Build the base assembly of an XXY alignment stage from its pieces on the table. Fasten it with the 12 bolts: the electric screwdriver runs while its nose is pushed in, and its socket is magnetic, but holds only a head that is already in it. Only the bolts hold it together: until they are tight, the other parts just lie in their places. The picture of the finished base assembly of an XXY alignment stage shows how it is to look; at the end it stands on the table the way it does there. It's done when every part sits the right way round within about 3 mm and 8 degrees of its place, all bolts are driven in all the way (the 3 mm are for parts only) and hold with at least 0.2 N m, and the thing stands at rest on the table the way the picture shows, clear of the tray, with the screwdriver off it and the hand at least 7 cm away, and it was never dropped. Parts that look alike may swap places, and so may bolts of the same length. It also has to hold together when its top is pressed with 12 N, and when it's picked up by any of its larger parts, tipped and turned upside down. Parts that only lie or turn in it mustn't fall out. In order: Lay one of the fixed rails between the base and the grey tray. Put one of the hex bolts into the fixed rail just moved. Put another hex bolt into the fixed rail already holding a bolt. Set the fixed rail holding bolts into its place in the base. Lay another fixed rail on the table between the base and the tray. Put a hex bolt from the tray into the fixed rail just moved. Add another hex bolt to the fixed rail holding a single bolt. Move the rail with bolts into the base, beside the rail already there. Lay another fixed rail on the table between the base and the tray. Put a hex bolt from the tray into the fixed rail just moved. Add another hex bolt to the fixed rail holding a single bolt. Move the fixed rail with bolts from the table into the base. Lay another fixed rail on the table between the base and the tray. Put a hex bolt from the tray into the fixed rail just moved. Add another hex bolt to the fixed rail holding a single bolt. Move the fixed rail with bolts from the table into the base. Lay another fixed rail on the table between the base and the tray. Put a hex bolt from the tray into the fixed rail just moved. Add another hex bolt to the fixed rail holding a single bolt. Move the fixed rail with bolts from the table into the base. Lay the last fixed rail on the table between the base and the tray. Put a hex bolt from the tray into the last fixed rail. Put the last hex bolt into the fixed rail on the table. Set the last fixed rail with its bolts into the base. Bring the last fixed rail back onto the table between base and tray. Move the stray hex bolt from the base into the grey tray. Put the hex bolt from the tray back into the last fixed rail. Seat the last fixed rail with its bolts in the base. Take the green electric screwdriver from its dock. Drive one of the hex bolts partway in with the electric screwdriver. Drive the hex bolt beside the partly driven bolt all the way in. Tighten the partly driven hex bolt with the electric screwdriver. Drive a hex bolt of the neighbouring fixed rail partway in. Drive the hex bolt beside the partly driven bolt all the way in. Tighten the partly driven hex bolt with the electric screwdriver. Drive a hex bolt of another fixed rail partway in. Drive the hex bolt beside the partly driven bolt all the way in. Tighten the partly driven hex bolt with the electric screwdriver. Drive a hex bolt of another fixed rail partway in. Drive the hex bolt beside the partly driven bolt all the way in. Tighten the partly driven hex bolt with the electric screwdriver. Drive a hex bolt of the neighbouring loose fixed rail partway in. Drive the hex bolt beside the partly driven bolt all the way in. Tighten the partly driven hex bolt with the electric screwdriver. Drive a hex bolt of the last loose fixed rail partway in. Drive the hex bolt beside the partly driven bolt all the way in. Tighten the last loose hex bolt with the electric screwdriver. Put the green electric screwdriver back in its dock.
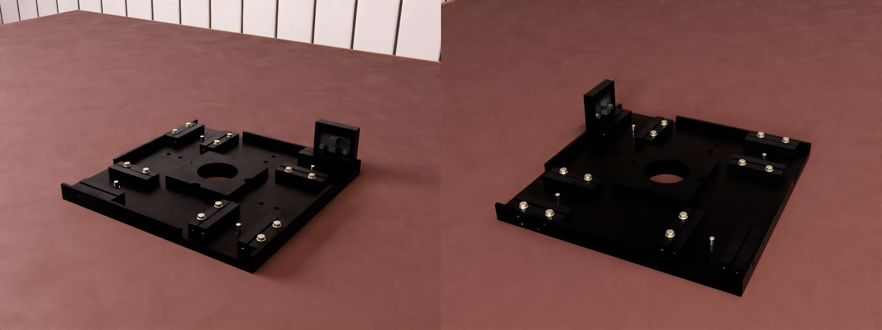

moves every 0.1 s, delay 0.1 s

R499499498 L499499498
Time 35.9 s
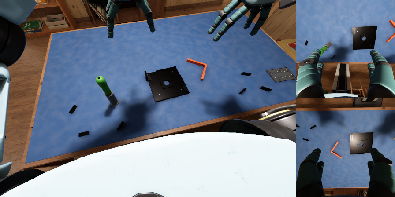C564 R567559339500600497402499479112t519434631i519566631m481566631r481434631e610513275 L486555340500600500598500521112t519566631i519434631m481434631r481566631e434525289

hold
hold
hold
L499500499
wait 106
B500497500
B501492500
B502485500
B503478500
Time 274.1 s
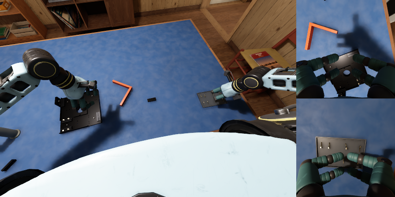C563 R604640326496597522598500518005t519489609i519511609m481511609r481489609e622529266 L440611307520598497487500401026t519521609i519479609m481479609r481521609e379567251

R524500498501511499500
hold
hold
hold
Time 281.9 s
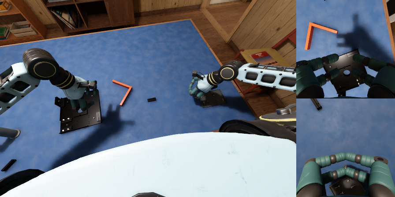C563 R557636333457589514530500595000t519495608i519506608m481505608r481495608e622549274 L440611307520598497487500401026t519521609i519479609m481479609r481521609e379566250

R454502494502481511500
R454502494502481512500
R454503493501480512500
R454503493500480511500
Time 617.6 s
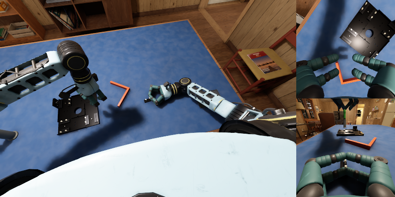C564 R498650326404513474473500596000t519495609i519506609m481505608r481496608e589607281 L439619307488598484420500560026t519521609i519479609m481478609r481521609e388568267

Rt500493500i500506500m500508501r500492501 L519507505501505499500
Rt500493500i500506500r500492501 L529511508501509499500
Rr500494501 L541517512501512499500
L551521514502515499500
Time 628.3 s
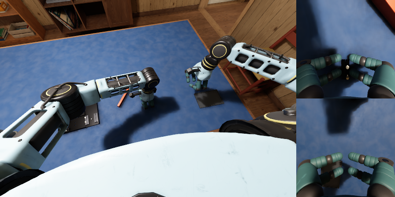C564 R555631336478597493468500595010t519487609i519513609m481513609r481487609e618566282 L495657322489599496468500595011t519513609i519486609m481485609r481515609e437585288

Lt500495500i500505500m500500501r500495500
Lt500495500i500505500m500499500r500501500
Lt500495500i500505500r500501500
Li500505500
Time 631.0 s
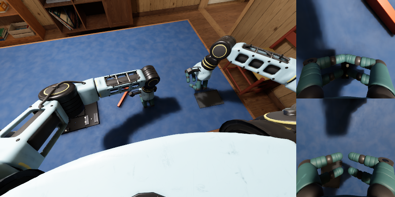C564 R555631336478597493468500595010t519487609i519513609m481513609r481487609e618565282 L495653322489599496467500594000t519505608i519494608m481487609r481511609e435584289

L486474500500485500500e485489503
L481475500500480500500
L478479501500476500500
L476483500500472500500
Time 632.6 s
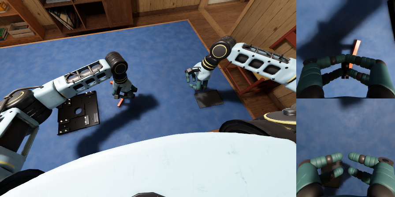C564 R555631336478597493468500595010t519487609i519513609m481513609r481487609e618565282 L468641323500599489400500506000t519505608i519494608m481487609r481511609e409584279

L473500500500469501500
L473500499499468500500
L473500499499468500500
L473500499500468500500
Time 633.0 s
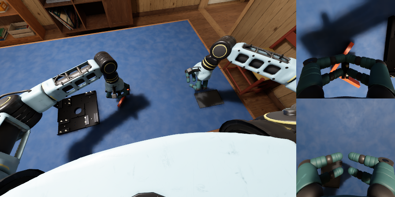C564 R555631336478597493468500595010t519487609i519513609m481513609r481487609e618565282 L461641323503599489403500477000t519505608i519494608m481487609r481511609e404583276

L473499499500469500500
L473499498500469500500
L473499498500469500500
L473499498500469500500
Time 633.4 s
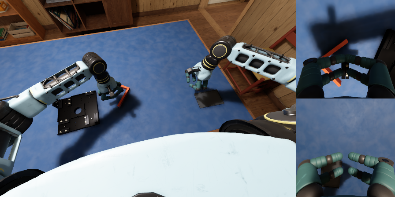C564 R555631336478597493468500595010t519487609i519513609m481513609r481487609e618565282 L452641323507599491418500442000t519505608i519494608m481487609r481511609e397584270

L472499499500469500500
L472499499500469500500
L472499500500469500500
L473500500500468501500
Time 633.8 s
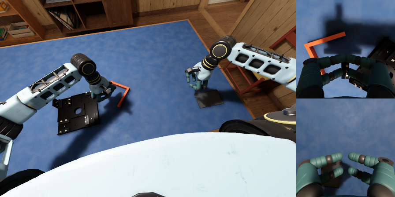C564 R555631336478597493468500595010t519487609i519513609m481513609r481487609e618565282 L444641323510599493442500419000t519505608i519494608m481487609r481511609e392583264

L473500500500468501500
L473500500500468500500
L473500500500469500500
L473502500500469500500
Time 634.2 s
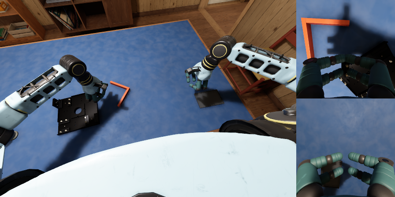C564 R555631336478597493468500595010t519487609i519513609m481513609r481487609e618565282 L436641324511599497473500404000t519505608i519494608m481487609r481511609e389583259

L473504500500469500500e490495486
L475506500500471500500
L477507500500473501500
L481507499500477500500
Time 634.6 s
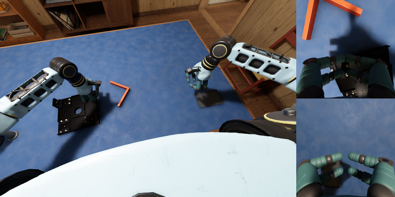C564 R555631336478597493468500595010t519487609i519513609m481513609r481487609e618565282 L428642324512599500505500400000t519505608i519494608m481487609r481511609e386582255

L484507499501481500500
L488506499501486500500
L491505498501490501500
L494503498
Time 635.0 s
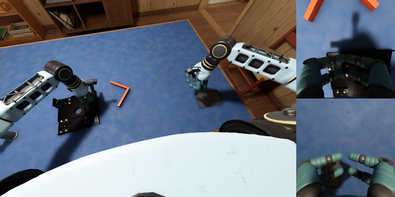C564 R555631336478597493468500595010t519487609i519513609m481513609r481487609e618566282 L423645324511599503525500403000t519505608i519494608m481487609r481511609e385582253

hold
L499500499500499500500
hold
hold
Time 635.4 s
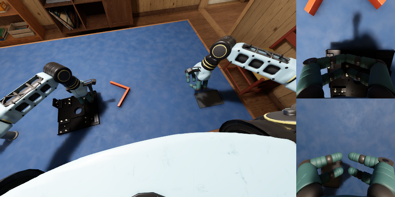C564 R555631336478597493468500595010t519487609i519513609m481513609r481487609e618566282 L422646324511599504528501404000t519505608i519494608m481487609r481511609e385582252

hold
hold
hold
hold
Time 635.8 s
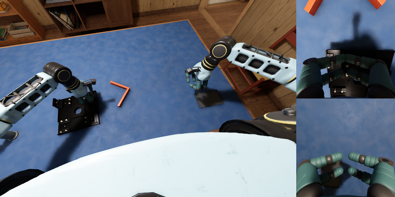C564 R555631336478597493468500595010t519487609i519513609m481513609r481487609e618566282 L422646324511599503529500404000t519505608i519494608m481487609r481511609e385582252

hold
hold
hold
hold
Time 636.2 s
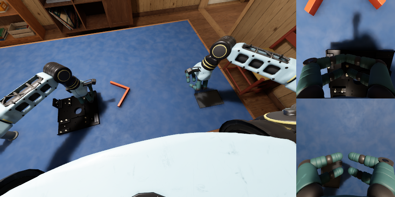C564 R555631336478597493468500595010t519487609i519513609m481513609r481487609e618566282 L422646324511599504529500404000t519505608i519494608m481487609r481511609e385582252

hold
hold
hold
hold
hold
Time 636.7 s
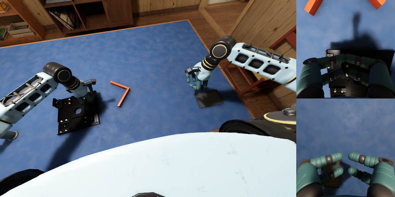C564 R555631336478597493468500595010t519487609i519513609m481513609r481487609e618566282 L422646324511599503529500404000t519505608i519494608m481487609r481511609e385582252

hold
hold
hold
hold
hold
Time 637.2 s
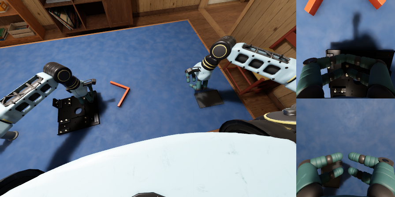C564 R555631336478597493468500595010t519487609i519513609m481513609r481487609e618566282 L422646324511599504529500404000t519505608i519494608m481487609r481511609e385582252

hold
hold
hold
hold
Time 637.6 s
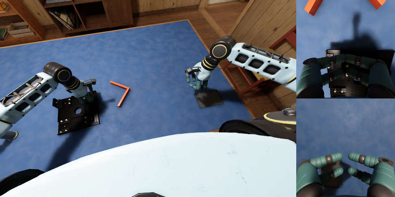C564 R555631336478597493468500595010t519487609i519513609m481513609r481487609e618566282 L422646324511599503529500404000t519505608i519494608m481487609r481511609e385582252

hold
hold
hold
hold
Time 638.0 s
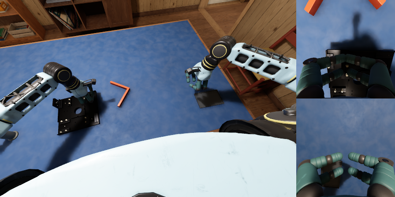C564 R555631336478597493468500595010t519487609i519513609m481513609r481487609e618566282 L422646324511599503529500404000t519505608i519494608m481487609r481511609e385582252

hold
hold
hold
hold
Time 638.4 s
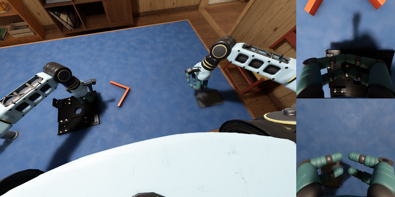C564 R555631336478597493468500595010t519487609i519513609m481513609r481487609e618566282 L422646324511599503529500404000t519505608i519494608m481487609r481511609e385582252

hold
hold
hold
hold
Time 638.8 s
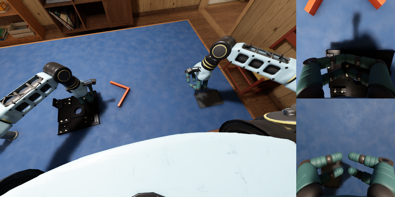C564 R555631336478597493468500595010t519487609i519513609m481513609r481487609e618566282 L422646324511599504529500404000t519505608i519494608m481487609r481511609e385582252

hold
hold
hold
hold
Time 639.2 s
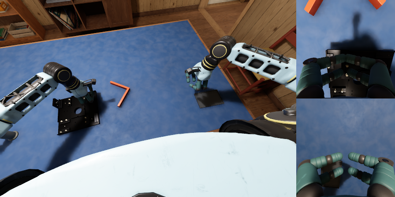C564 R555631336478597493468500595010t519487609i519513609m481513609r481487609e618566282 L422646324511599503529500404000t519505608i519494608m481487609r481511609e385582252

hold
hold
hold
hold
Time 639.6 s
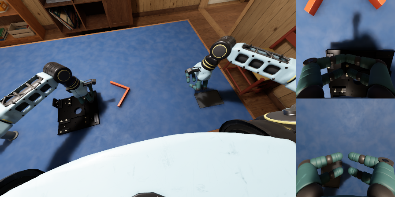C564 R555631336478597493468500595010t519487609i519513609m481513609r481487609e618566282 L422646324511599503529500404000t519505608i519494608m481487609r481511609e385582252

hold
hold
hold
hold
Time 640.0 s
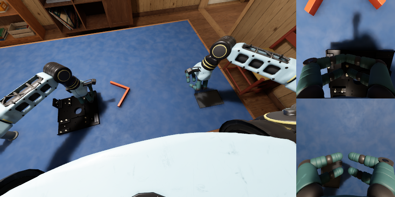C564 R555631336478597493468500595010t519487609i519513609m481513609r481487609e618566282 L422646324511599504529500404000t519505608i519494608m481487609r481511609e385582252

hold
L500500499t500495497i500508494m500510493r500490493
L500502499t500496498i500506496m500509495r500491495
L501505499t500497498i500505496m500508495r500492495
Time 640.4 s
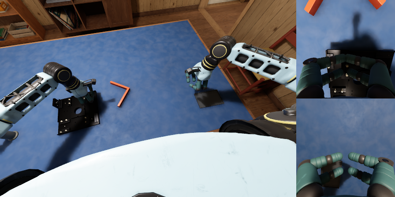C564 R555631336478597493468500595010t519487609i519513609m481513609r481487609e618566282 L422646324511599504529500404000t519505608i519494608m481487609r481511609e385582252

L501509499t500497498i500504497m500507496r500493496
L500512499i500504497m500506496
L500514498t500498498r500494496
L500514498i500504498m500505497
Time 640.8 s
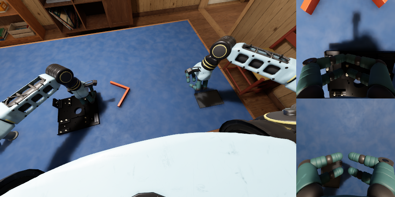C564 R555631336478597493468500595010t519487609i519513609m481513609r481487609e618566282 L422649324511599503529500404000t519505608i519493608m481488609r481511610e386584252

L500512498t500498499
L500509498i500503498r500495497
L500506499
L500504499
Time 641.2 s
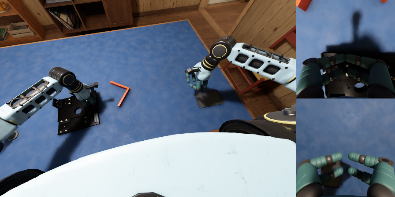C564 R555631336478597493468500595010t519487609i519513609m481513609r481487609e618566282 L422653324511599503529500404000t519505609i519493609m481487609r481511610e386585252

L500504500
L500504499
L500504499
L500503499t500499499
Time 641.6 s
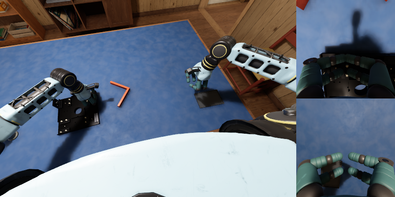C564 R555631336478597493468500595010t519487609i519513609m481513609r481487609e618566282 L422654324511599503529500404000t519504608i519494608m481488609r481511610e386585252

L500502499m500504497
hold
L500501500
hold
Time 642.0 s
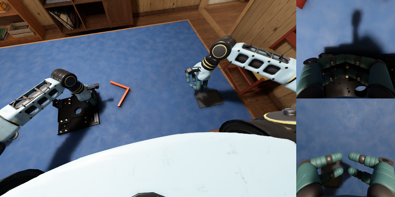C564 R555631336478597493468500595010t519487609i519513609m481513609r481487609e618566283 L422655324511599503529500404000t519504608i519495608m481488609r481510609e387585252

Lm500505498
hold
hold
Lt500498499r500496498
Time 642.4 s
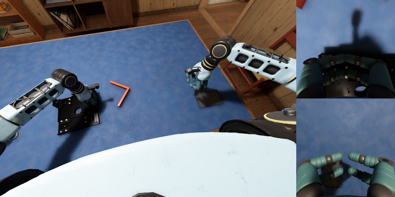C564 R555631336478597493468500595010t519487609i519513609m481513609r481487609e618566283 L422655324511599504529500404000t519505608i519495608m481492607r481509608e387586253

Li500503499
L499499499
L499498499t500498499
L499496499r500497499
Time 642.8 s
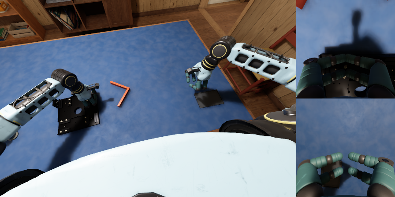C564 R555631336478597493468500595010t519487609i519513609m481513609r481487609e618566283 L422655324511599504529500404000t519504608i519495608m481493607r481507607e387585252

L499493499r500498499
L500488499t500504500i500497500m500496501r500504501
L500483499t500512501i500489501m500490502r500511502
L501478499t500516501i500485501m500487502r500515502
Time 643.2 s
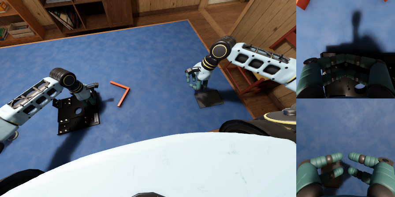C564 R555631336478597493468500595010t519487609i519513609m481513609r481487609e618566282 L422652324511599504529500404000t519506608i519494608m481491607r481508607e386585252

L500476499
L500479499t500507500i500492500
L499484499
hold
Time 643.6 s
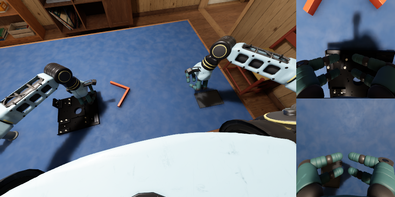C564 R555631336478597493468500595010t519487609i519513609m481513609r481487609e618566282 L422645324511599504529501404025t519521609i519480609m481480609r481521609e385582252

L500495499
hold
hold
hold
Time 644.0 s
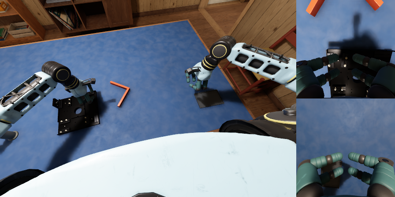C564 R555631336478597493468500595010t519487609i519513609m481513609r481487609e618566282 L422644324511599504529500404026t519521609i519479609m481479609r481521609e385582252

hold
hold
hold
hold
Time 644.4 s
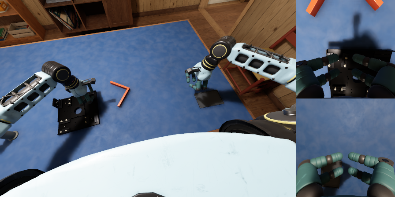C564 R555631336478597493468500595010t519487609i519513609m481513609r481487609e618566282 L422644324511599504529500404026t519521609i519479609m481479609r481521609e385582252

hold
hold
hold
hold
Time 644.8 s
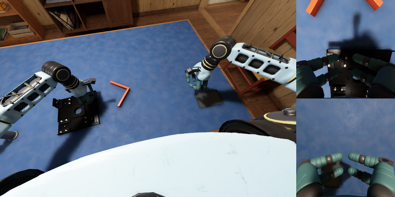C564 R555631336478597493468500595010t519487609i519513609m481513609r481487609e618566282 L422644324511599504529500404026t519521609i519479609m481479609r481521609e385582252

hold
hold
hold
hold
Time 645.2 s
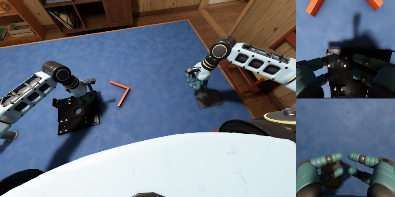C564 R555631336478597493468500595010t519487609i519513609m481513609r481487609e618566282 L422644324511599504529500404026t519521609i519479609m481479609r481521609e385582252

hold
hold
hold
hold
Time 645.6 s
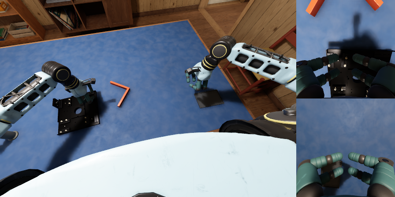C564 R555631336478597493468500595010t519487609i519513609m481513609r481487609e618566282 L422644324511599503529500404026t519521609i519479609m481479609r481521609e385582252

hold
hold
hold
hold
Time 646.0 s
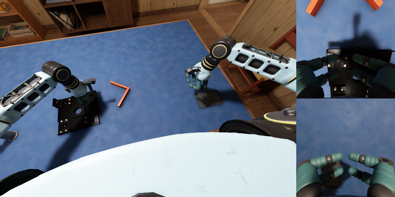C564 R555631336478597493468500595010t519487609i519513609m481513609r481487609e618566282 L422644324511599503529500404026t519521609i519479609m481479609r481521609e385582252

hold
hold
hold
hold
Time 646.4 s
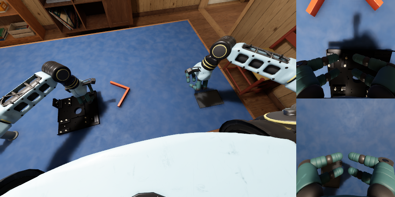C564 R555631336478597493468500595010t519487609i519513609m481513609r481487609e618566282 L422644324511599504529500404026t519521609i519479609m481479609r481521609e385582252

hold
hold
hold
hold
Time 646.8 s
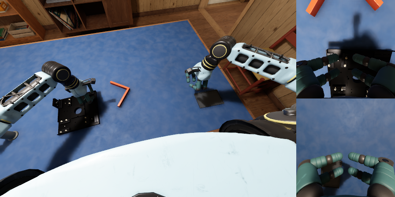C564 R555631336478597493468500595010t519487609i519513609m481513609r481487609e618566282 L422644324511599504529500404026t519521609i519479609m481479609r481521609e385582252

hold
hold
hold
hold
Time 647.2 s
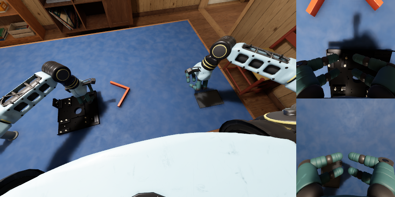C564 R555631336478597493468500595010t519487609i519513609m481513609r481487609e618566282 L422644324511599504529500404026t519521609i519479609m481479609r481521609e385582252

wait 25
L499500499t500503500i500498500m500497500r500502500
L499502499
L498505499t500502500i500498500r500502500
L497506498
L497507498
L497506498
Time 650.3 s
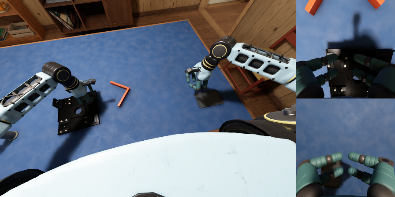C564 R555631336478597493468500595010t519487609i519513609m481513609r481487609e618566282 L421645324511599503529500404031t519524609i519477609m481477609r481523609e385582252

L497507498
L497507498
L497507498
L497506498
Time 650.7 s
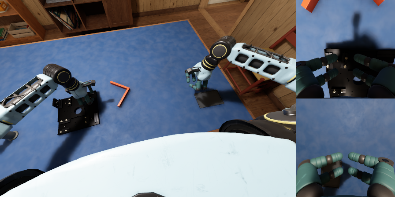C564 R555631336478597493468500595010t519487609i519513609m481513609r481487609e618566282 L420648323511599503529500404031t519524609i519477609m481476609r481523609e385583251

L497506498
L497506498
L498507498
L498507498
